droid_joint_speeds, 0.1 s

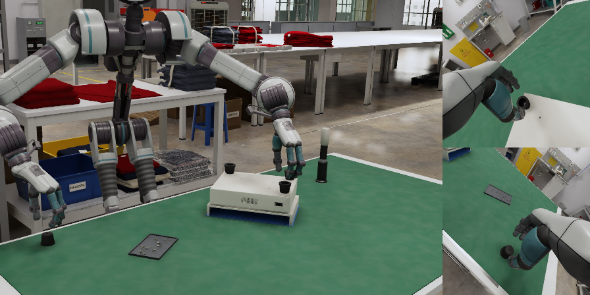R joints 50 58 -30 81 79 -55 -28, 741 -512 83, 0 0 -100, 87 50 0, 56, tips 21 19 153, 33 96 155, 9 96 154. L joints 78 38 -56 83 42 -68 38, 889 234 180, 0 0 -100, -100 0 0, 56, tips 21 -20 153, 34 -96 155, 9 -96 155. Torso joints 500. Base. Camera 2296 -789 715, -84 47 -26, 48 88 3

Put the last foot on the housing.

[-0.01, -0.02, 0.00, -0.03, 0.00, 0.02, -0.02, 0.52, 0.000, 0.000, 0.000, 0.000, 0.000, 0.000, 0.000, 0.000, 0.000, 0.00, 0.00, 0.00, 0.00, 0.00, 0.00, 0.00, 0.53, 0.000, 0.000, 0.000, 0.000, 0.000, 0.000, 0.000, 0.000, 0.000, 0.000, 0.000, 0.000, 0.00]
